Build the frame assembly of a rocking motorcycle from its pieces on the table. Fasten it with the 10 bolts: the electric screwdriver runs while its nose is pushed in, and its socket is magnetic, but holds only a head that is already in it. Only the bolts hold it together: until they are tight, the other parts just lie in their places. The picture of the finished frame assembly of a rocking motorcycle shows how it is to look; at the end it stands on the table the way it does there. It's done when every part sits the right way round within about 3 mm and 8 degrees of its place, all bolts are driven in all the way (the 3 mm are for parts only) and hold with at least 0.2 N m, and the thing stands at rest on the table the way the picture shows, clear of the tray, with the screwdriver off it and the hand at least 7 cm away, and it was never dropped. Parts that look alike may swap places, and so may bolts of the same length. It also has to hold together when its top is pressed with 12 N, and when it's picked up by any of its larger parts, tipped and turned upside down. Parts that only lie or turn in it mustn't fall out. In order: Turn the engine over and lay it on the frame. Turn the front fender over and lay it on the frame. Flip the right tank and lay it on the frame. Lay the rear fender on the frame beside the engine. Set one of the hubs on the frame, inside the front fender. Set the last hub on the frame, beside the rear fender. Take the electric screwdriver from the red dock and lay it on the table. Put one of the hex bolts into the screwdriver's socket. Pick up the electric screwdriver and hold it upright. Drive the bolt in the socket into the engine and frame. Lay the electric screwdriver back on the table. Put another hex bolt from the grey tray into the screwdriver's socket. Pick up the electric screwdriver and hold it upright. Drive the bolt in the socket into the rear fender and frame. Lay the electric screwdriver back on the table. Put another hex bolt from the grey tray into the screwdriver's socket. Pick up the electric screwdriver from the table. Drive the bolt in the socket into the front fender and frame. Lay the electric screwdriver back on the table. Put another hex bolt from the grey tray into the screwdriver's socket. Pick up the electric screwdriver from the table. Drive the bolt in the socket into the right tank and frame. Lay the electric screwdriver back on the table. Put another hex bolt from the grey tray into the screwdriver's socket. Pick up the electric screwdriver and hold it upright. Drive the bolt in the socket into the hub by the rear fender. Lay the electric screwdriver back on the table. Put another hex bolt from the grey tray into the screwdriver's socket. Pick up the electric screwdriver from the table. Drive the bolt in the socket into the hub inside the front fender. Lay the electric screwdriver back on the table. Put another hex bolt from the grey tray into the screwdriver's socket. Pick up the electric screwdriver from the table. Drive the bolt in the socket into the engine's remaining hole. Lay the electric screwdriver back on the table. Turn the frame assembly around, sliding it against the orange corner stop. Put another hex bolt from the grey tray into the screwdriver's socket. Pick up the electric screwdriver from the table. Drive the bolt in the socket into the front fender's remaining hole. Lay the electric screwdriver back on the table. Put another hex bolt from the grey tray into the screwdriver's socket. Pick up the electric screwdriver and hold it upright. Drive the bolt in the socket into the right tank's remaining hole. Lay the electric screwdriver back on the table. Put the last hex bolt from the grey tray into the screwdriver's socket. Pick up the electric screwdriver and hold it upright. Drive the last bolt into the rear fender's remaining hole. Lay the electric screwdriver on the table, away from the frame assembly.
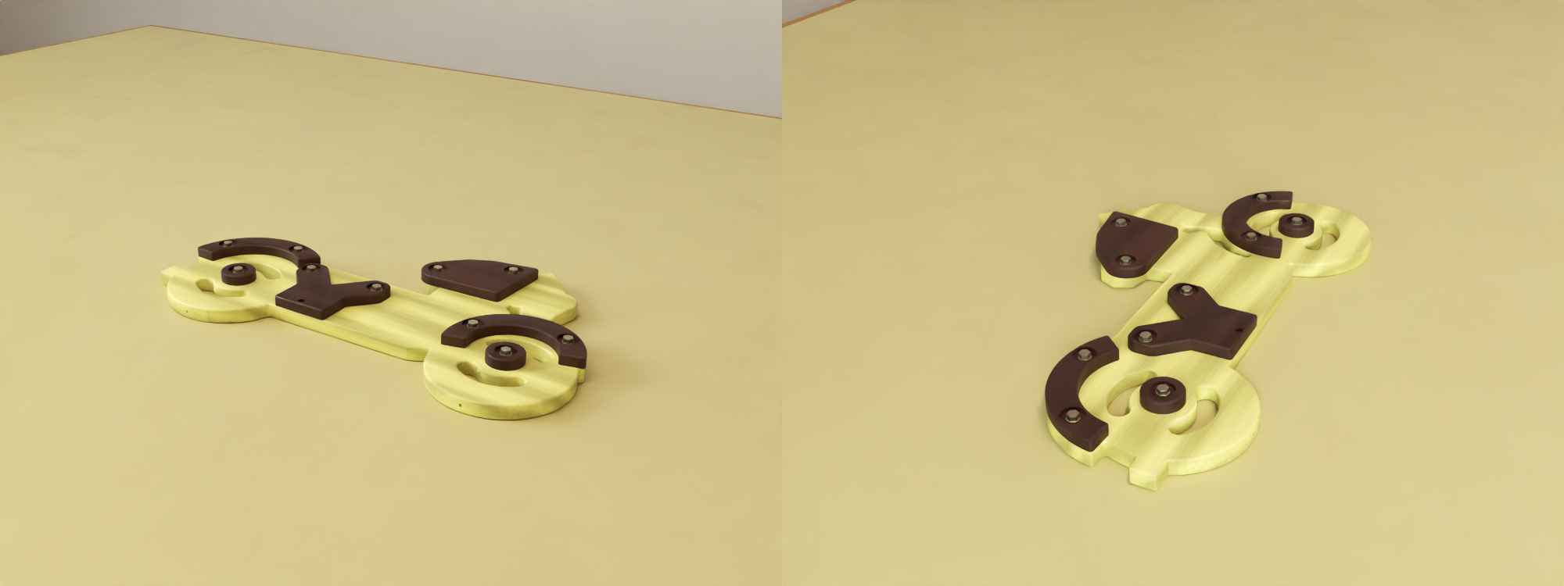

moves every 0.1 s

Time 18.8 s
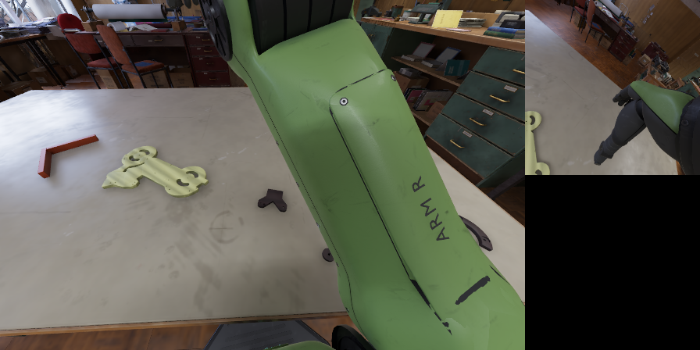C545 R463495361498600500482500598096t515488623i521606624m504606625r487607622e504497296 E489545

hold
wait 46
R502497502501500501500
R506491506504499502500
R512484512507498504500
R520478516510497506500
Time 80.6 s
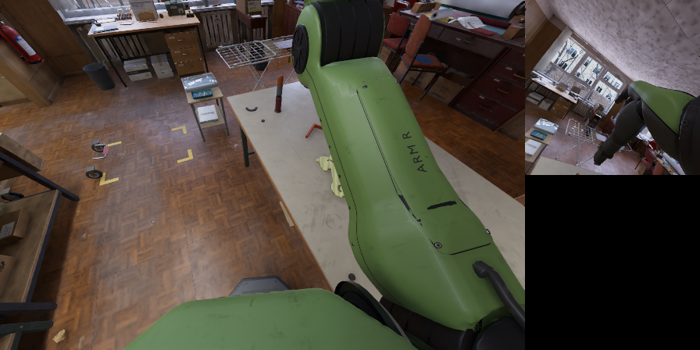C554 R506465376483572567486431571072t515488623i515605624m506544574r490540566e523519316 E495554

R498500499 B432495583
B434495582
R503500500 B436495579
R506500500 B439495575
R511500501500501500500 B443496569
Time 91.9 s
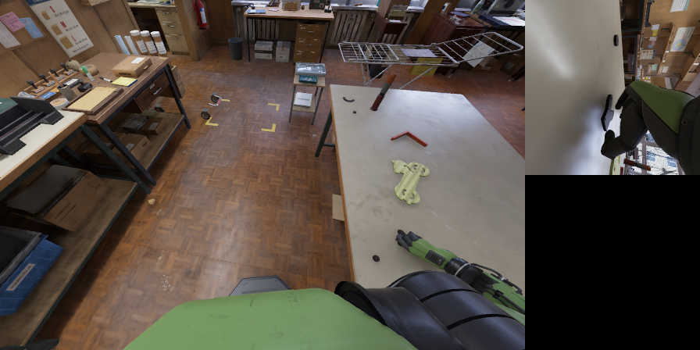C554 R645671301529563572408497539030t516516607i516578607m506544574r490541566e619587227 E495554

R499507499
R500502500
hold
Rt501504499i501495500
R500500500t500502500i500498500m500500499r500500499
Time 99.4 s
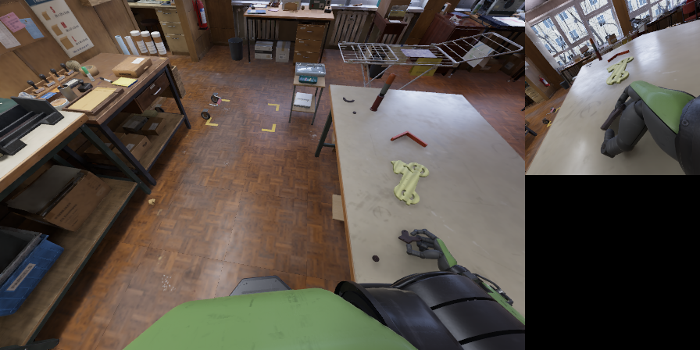C554 R643669301434551555565501576029t516517608i516578608m506544567r490541560e613598231 E495554

Rm500500506r500499506
Ri500501500m500499505r500499504
Rt500499500m500499504
R502500497
R508499493499501500500m500500501r500500501
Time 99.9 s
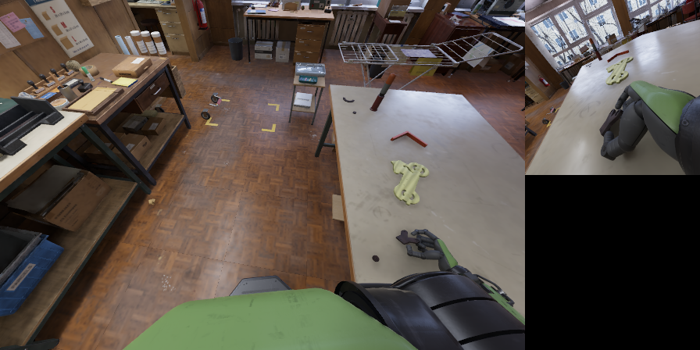C554 R644669300434551556565501576032t516514609i516579609m506543573r490540565e613598231 E495554

R512498489499502499500m500500501
R514497487
R512498490500501499500
R506498495
hold
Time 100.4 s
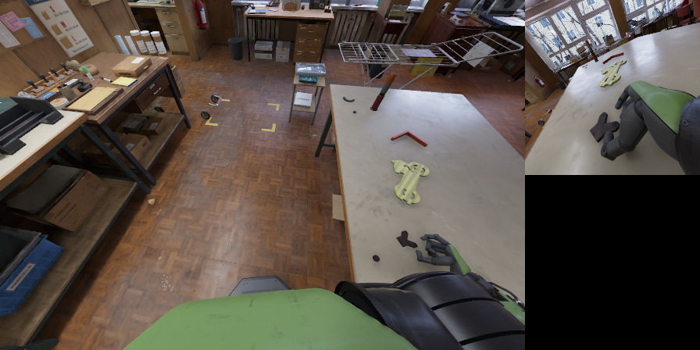C554 R649668295436552556566501575032t516514609i516579609m506543574r490540566e614597232 E495554

R500499500
hold
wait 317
R499497500t500501500i500499500
R499488500501497501500t500503499i500496499m500500499r500500499
R499480501502493502500t500506499i501494499m500500497r500500497
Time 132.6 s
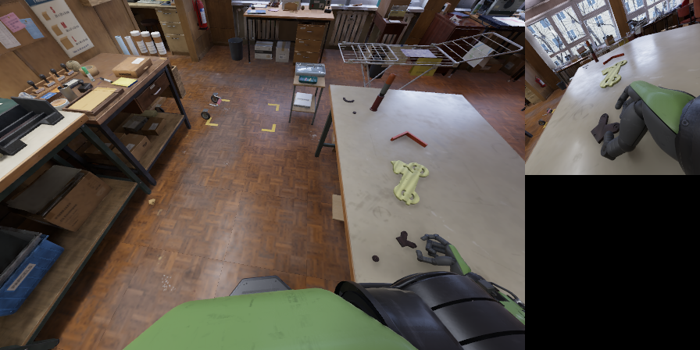C554 R649667295435552556566501576031t516515608i516578609m506543574r490540566e614597232 E495554

R500477501502490500500t500508499i501493498
R500479500502491498500t500499499i500502500m500500501r500500501
R500487500501495498500
hold
Ri500501500
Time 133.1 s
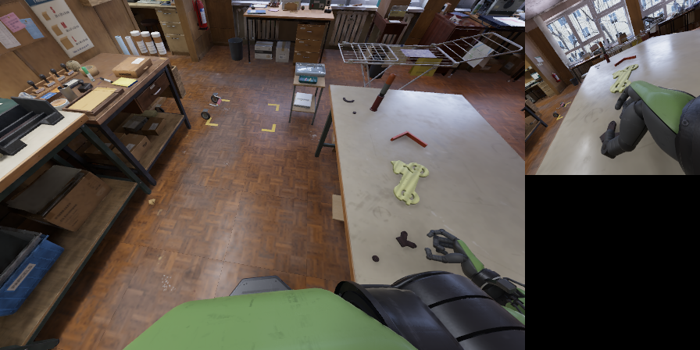C554 R649659295430551549556498583029t516517607i516577608m506543574r490540566e618592232 E495554

hold
hold
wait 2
B501500499
B504500498
R501500498 B510500496
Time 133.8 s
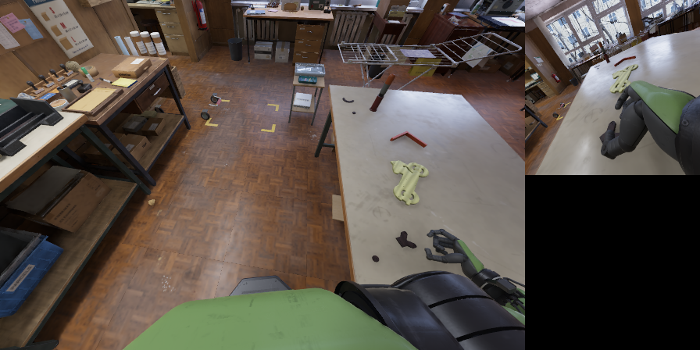C554 R649659295430551549557498582029t516516607i516577608m506543574r490540566e617592232 E495554

R502500497 B515500494
R503500497 B520500492
R502500497 B525500490
R503500495501501500500 B531500487
R503500495 B535499485
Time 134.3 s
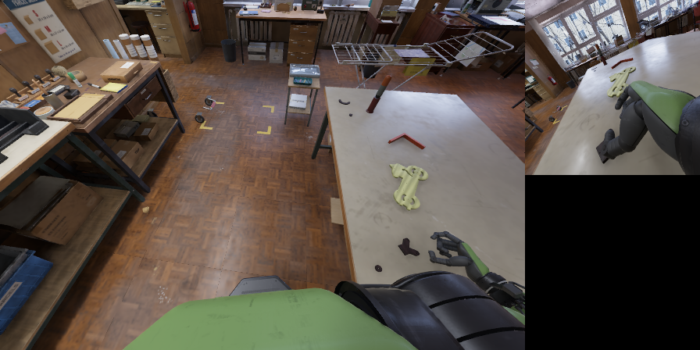C554 R651658293430551550557498582029t516516607i516577608m506543574r490540566e617592232 E495554

R502501496500501500500 B539499483
R502500496 B544499483
R501500497 B549499482
R501501498500501500500 B553499480
R501501497 B556499478
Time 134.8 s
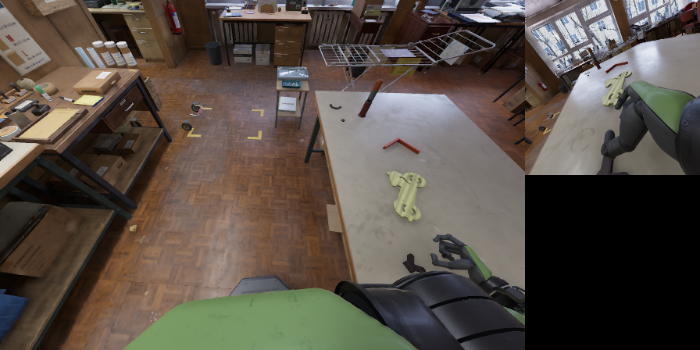C554 R652658291431551551558498581029t516516607i516577608m506543574r490540566e617593230 E495554

R501500497 B559499476
R502500495500501500500 B563499474
R502500495 B566498473
R501500498 B568498472
R501500498 B571498472
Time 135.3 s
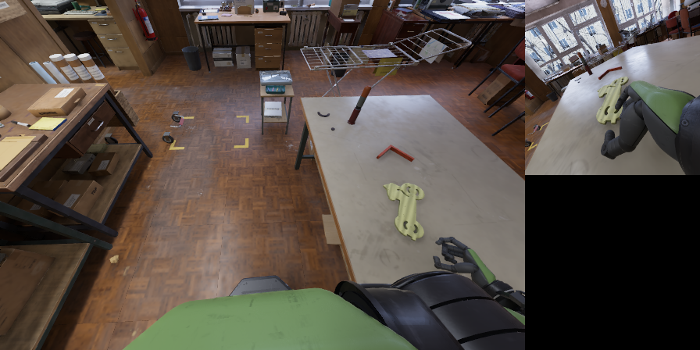C554 R653658289431551552559498581029t516516607i516577608m506543574r490540566e617594230 E495554

B573498472
R500501499 B574498471
R500500498500501500500 B576498470
B577498469
R501500499 B578498469
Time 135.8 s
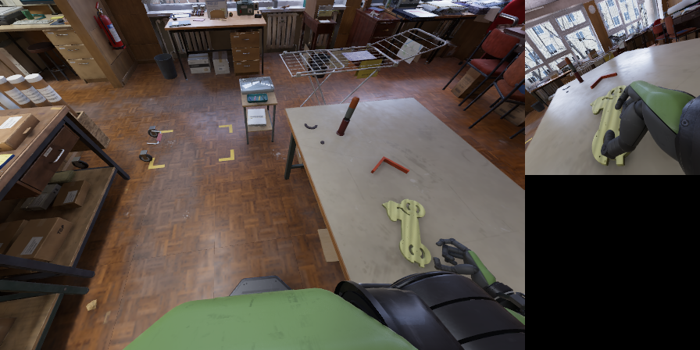C554 R653659288432551553560498580029t516516607i516577608m506543574r490540566e616594233 E495554

R501501498 B578498469
B578498469
B577498469
B577498469
B575498469
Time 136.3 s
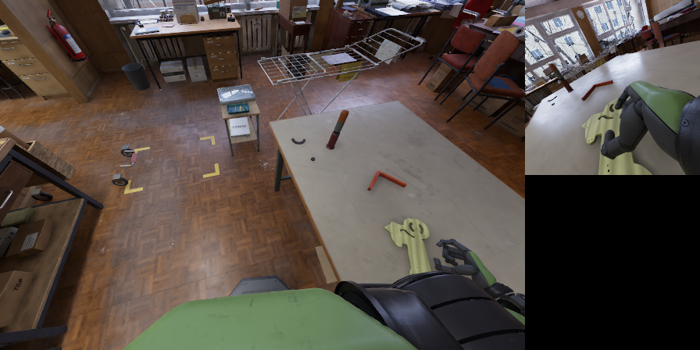C554 R653659287432551553560498580029t516516607i516577608m506543574r490540566e616594230 E495554

B574498470
R500500501 B573498471
R500500502 B570498472
R499499502 B568498473
R499499502 B565498474
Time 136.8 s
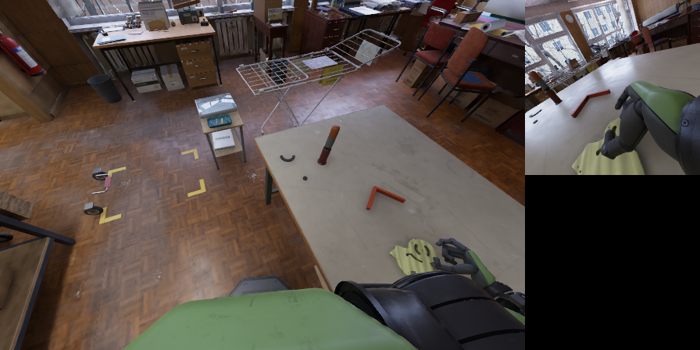C554 R653659288432551552560498580029t516516607i516577608m506543574r490540566e616594230 E495554

R499500503500499500500 B561498476
R499500503 B558498478
R498500503 B555498480
R498500504500499500500 B551499481
R498499505 B546499483
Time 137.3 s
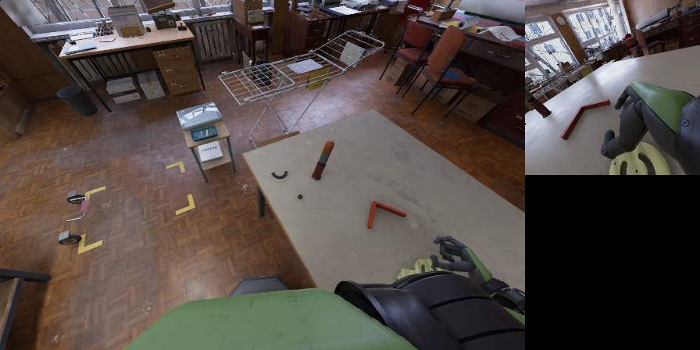C554 R652659290431551551559498581029t516516607i516577608m506543574r490540566e617594230 E495554

R498499504 B542499484
B538499485
R499499502500499500500 B533499487
R498499504 B528499489
R497499505500499500500 B523499492
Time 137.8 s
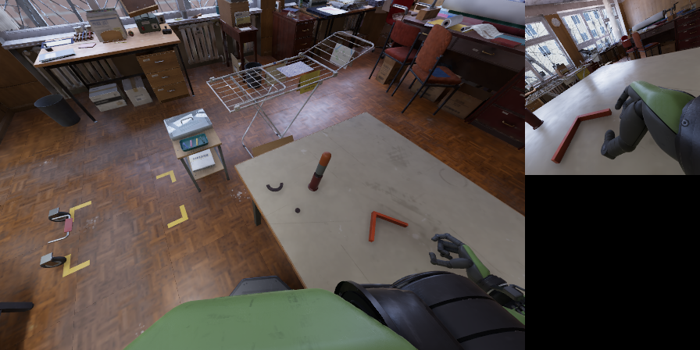C554 R651659292431551551558498581029t516516607i516577608m506543574r490540566e617593231 E495554

R497499505 B518499494
R497499505500499500500 B513499496
R498499504500499500500 B508499497
R498500503 B503499497
R500500500 B500499492
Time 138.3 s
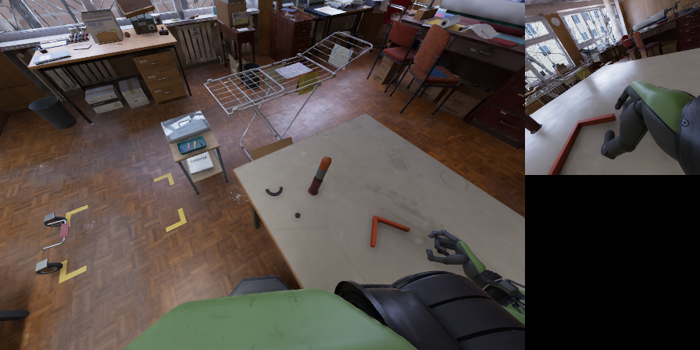C554 R649659294430551550557498582029t516516607i516577608m506543574r490540566e617592232 E495554

R503500493 B499499484
R507501486500502500500 B500499474
R510501481500504500500 B500499465
R510500479501504501500 B500499457
R509500479501504500500 B500499450
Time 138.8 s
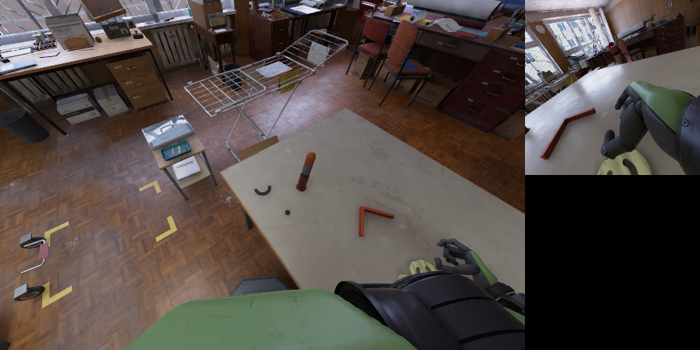C554 R654659286432551553561498579029t516516607i516577608m506543574r490540566e616594235 E495554

R508500480500503500500 B500499443
R507500481500503500500 B499499437
R506500483500503500500 B499499431
R505499484500503500500 B500499425
R504499485500503500500 B500499421
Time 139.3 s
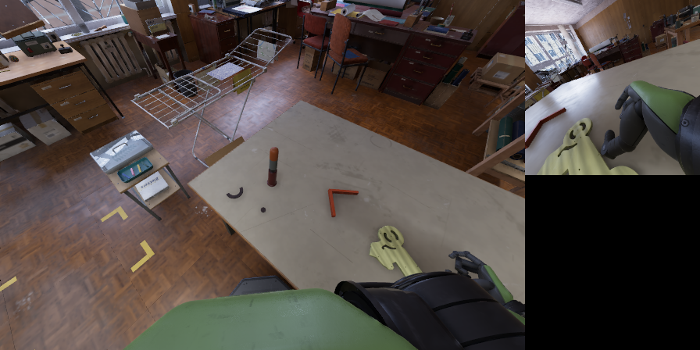C554 R657659278436551557565498576029t516516607i516577608m506543574r490540566e614596237 E495554

R503500487 B499499418
R501500490500502500500 B499499417
R501499493 B499499415
R501499495500501500500 B499499415
B499499415
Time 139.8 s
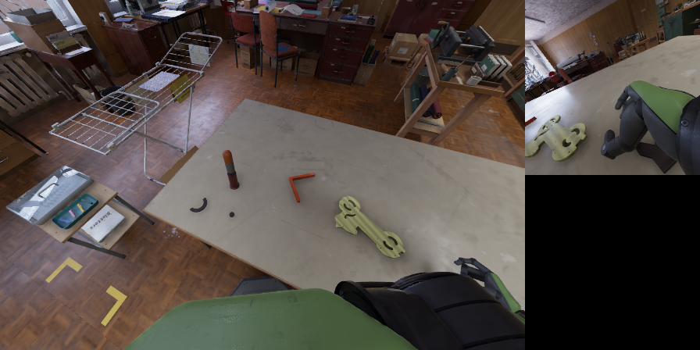C554 R658659273438552559568498574029t516516607i516577608m506543574r490540566e613597237 E495554

B499499417
R500500502 B499499420
R499500505500499500500 B499499424
R498500508500498500500 B499499428
R497500511501498500500 B499499435
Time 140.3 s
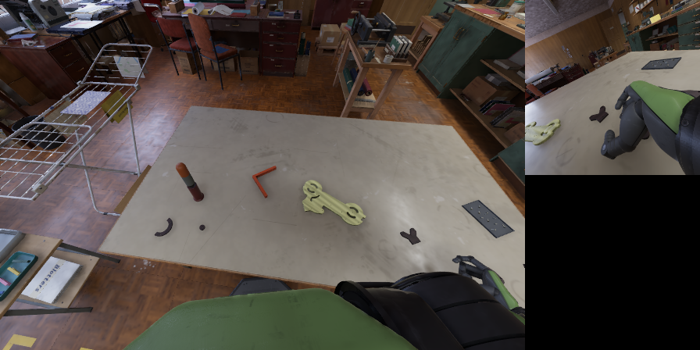C554 R658659276437551558566498575029t516516607i516577608m506543574r490540566e614597236 E495554

R496500513501497500500 B499499441
R495500516500497500500 B499499448
R495500517500496501500 B499499456
R494500518500497500500 B499499464
R492500520500497500500 B499499473
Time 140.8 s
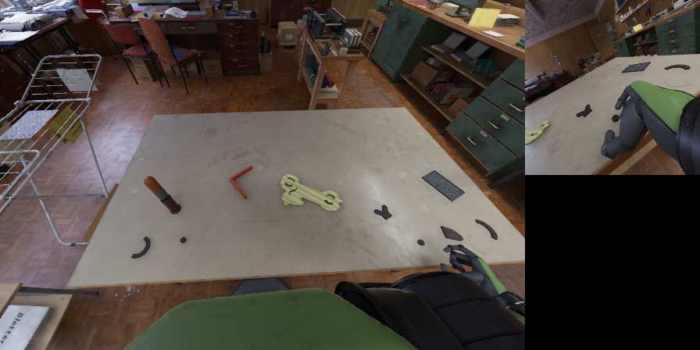C554 R655659284433551555562498578029t516516607i516577608m506543574r490540566e615596234 E495554

R491499522500496500500 B499499481
R489500522500496500500 B499499491
R490499521499496499500
R490498519499497499500
R492498513
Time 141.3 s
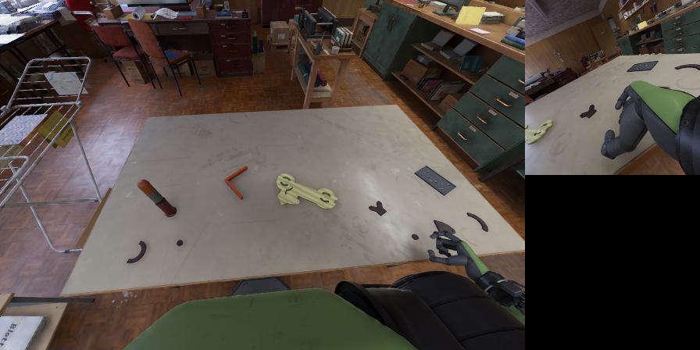C554 R650658294430551549557498582029t516516607i516577608m506543574r490540566e617592232 E495554

R496499506500499500500
hold
R500500500
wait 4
B500500500
hold
hold
R501500502500501500500
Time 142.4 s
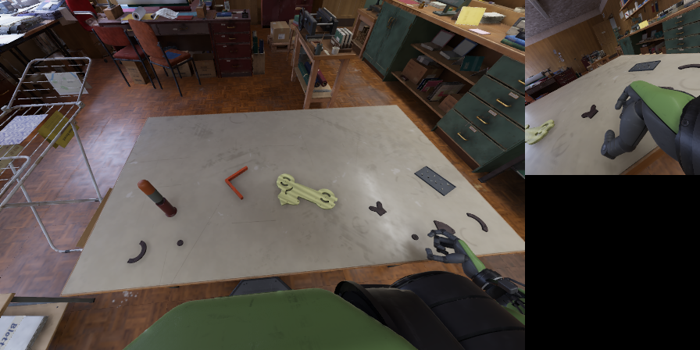C554 R649658295430551549556498583029t516516607i516577608m506543574r490540566e618592232 E495554

R506502510499504498500
R512504519498508496500
R519505528497511495500
R523505533497514494500
R525504534496516493500
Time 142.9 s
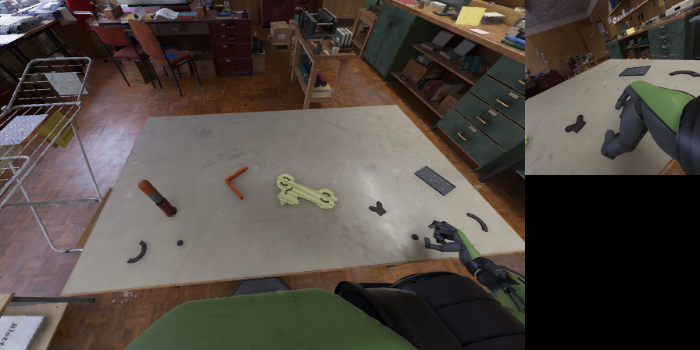C554 R656660306441557557568497573029t516516607i516577608m506543574r490540566e618592236 E495554

R526503533495517493500
R524502530495517494500
R521502527495517494500
R517502523494516494500
R513501520493515494500
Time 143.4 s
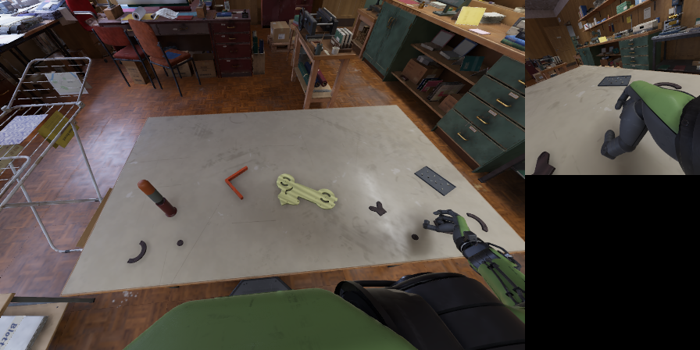C554 R668662321467568565586494551029t516516607i516577608m506543574r490540566e618591240 E495554

R508501515492514494500
R504502512492513494500
R501502509492513494500
R499501507493513494500
R499501505493514495500
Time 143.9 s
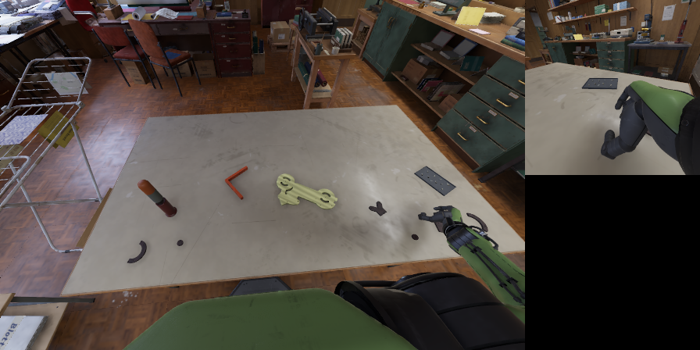C554 R671663327490579560595490530029t516516607i516577608m506543574r490540566e619590240 E495554

R499501504494516495500
R498501503495517496500
R497500502496517497500
R496500501496518498500
R496500501497518499500
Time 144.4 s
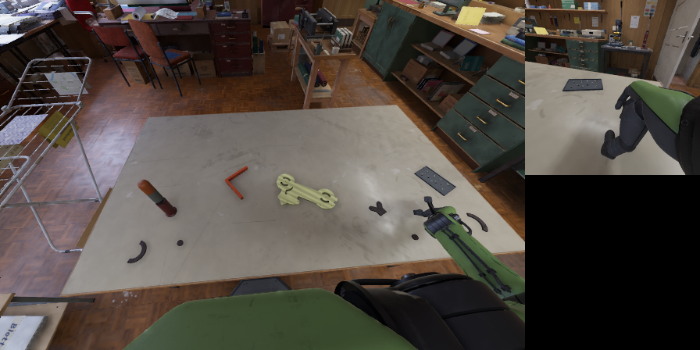C554 R670663329512584553599485501029t516516607i516577608m506543574r490540566e617594242 E495554

R496501501497518501500
R496500501497518501500
R495500501497518502500
R494500501498518503500
R493500501498518504500
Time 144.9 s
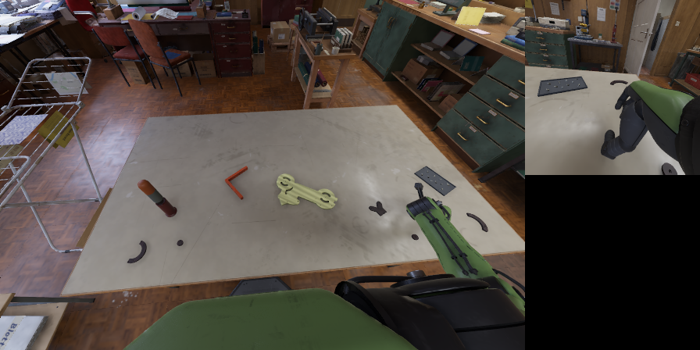C554 R668664329525587543594488470029t516516607i516577608m506543574r490540566e611601250 E495554

R492500501497518504500
R491499501497518505500
R490499501497517506500
R488500502496517506500
R486500502496517507500
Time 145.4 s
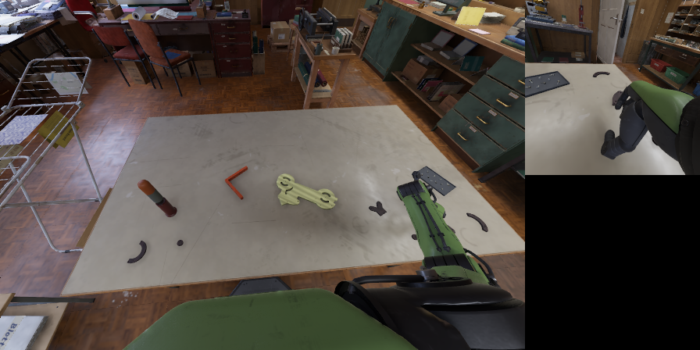C554 R664664329528591529581494442029t516516607i516577608m506543574r490540566e605605263 E495554

R483500502496516508500
R480499503496516508500
R474499503495515509500
R469499502494515509500
R462500502493514510500
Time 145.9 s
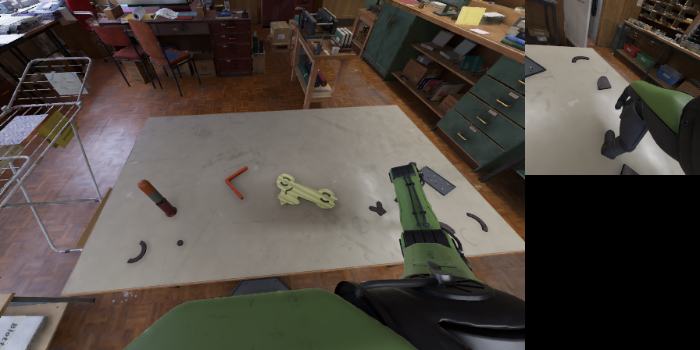C554 R652664330520597514562499421029t516516607i516577608m506543574r490540566e598605277 E495554

R457500503492513510500
R455501503492510510500
R457504502493507509500
R468508501495504507500
R480510501497502504500
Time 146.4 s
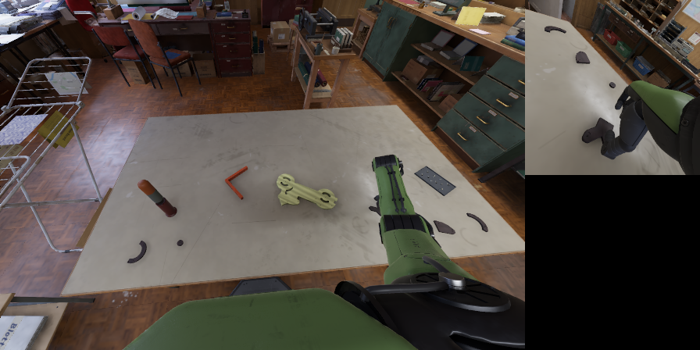C554 R630666331506600500549497413029t516516607i516577608m506543574r490540566e589606286 E495554

R491507501499501502500
hold
R500500500
hold
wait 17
R501503501500500501500
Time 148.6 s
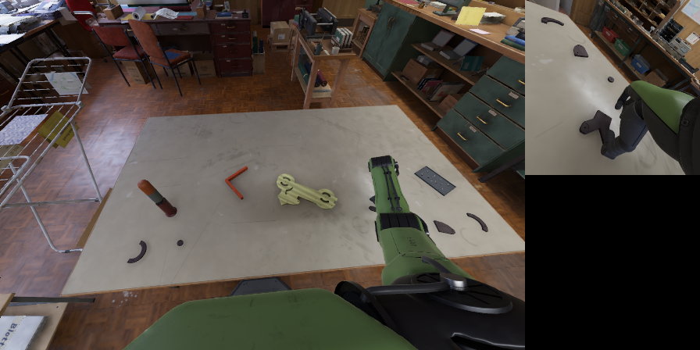C554 R628668331504600499548497412029t516516607i516577608m506543574r490540566e587606287 E495554

R503507503501500501500
R505510504502500501500
R505512503502500501500
R503512502502500501500
R501510501
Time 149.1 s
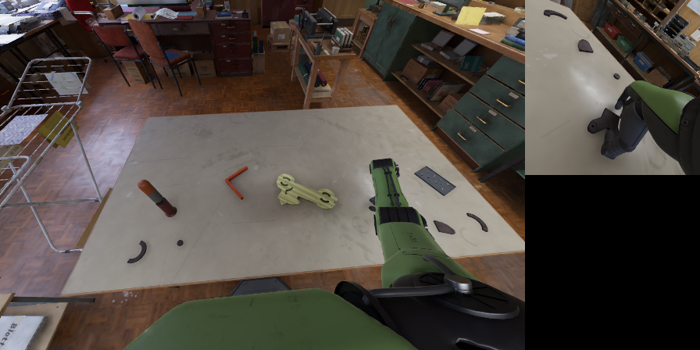C554 R630673332502600502548501412029t516516607i516577608m506543574r490540566e587604290 E495554

R500506500501500501500
hold
hold
Rt501504499i500496500
Rt500502500i500497500
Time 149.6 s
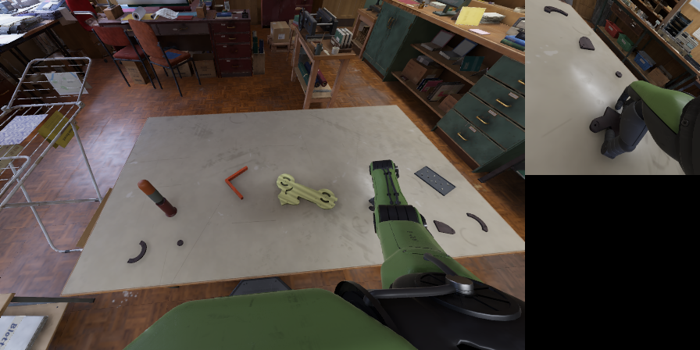C554 R630674332501600502548501412028t516517607i516577607m506543574r490540566e586603291 E495554

Rt501507498i501493498m500500498r500501498
Rt501513497i502488496m500500497r500500497
Rt501514496i502487495m500500497r500500497
Rt501510498i501491498m500500497r500500497
R500500500t501508498i501492498m500500497r500500497
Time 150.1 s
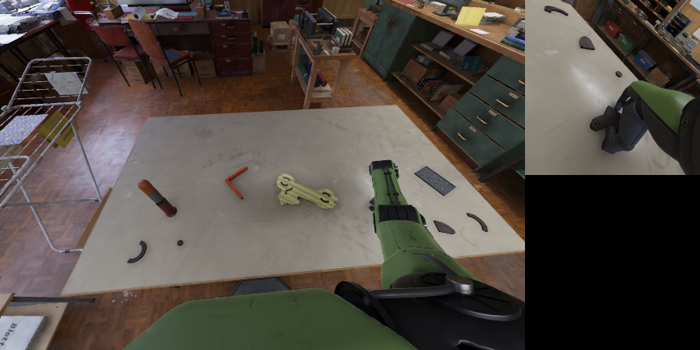C554 R630674333501600502548502412020t517523606i517572607m506544570r490540562e586603291 E495554

Rt501512496i502488496m500500497
Rt501513495i502487495m500500497r500501497
Rt501515495i503485495m500500497
Rm500500497r500501497
Ri503484494m500500497
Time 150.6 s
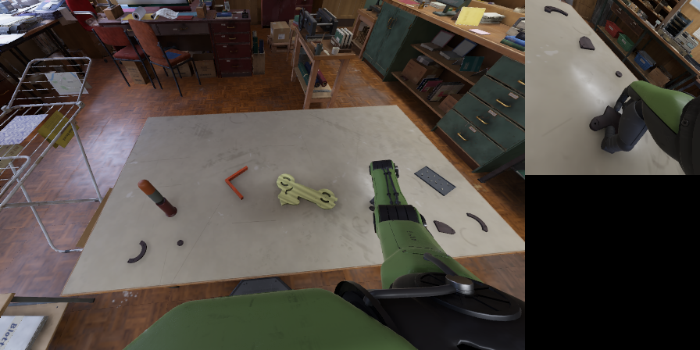C554 R630674333501600502548502412020t517523607i518571607m506544565r490542557e587603291 E495554

R500501500500500500500t500516494m500501498r500501498
Rm500501498
Rm500501499r500501499
hold
R500498500
R500493499499500499500
R500486499498500499500
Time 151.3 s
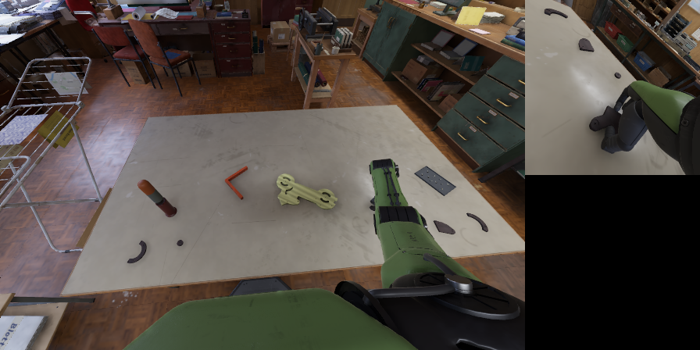C554 R630672332502600501548500412021t517523607i518571607m506545563r490543556e586604290 E495554

R500480499498501499500
R500478500497502500500
R500480500497503501500
R500487500498503501500
R500494500
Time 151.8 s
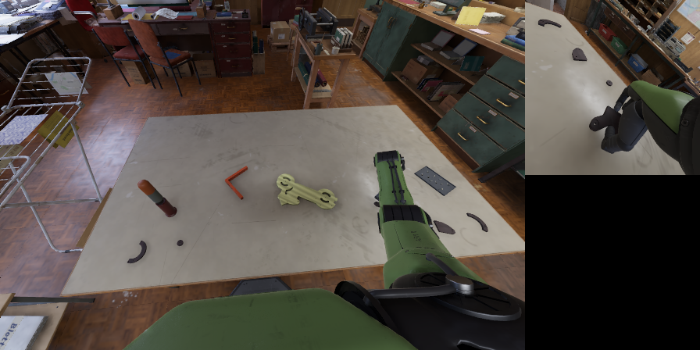C554 R630664332502600497544497410021t517523607i518571607m506545563r490543556e588602290 E495554

hold
hold
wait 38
Rt499516494
hold
hold
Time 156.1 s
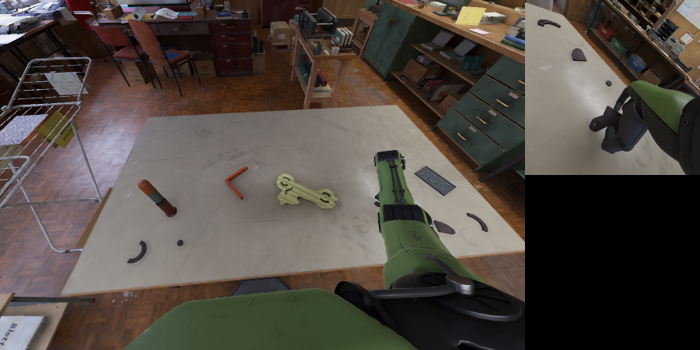C554 R630663332502600497544497410020t517523607i518571607m506545563r490543556e588602291 E495554

hold
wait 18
Rt501516493
hold
hold
hold
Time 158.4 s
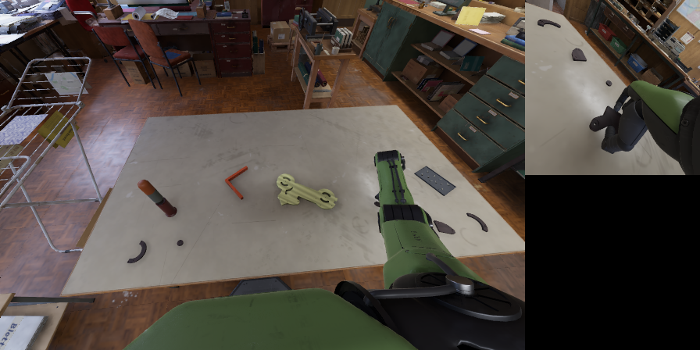C554 R630663332502600497544497410020t517523607i518571607m506545563r490543556e588602291 E495554

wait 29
Ri502485494
hold
hold
hold
hold
hold
hold
hold
Rt500515494
R499500501500498500500
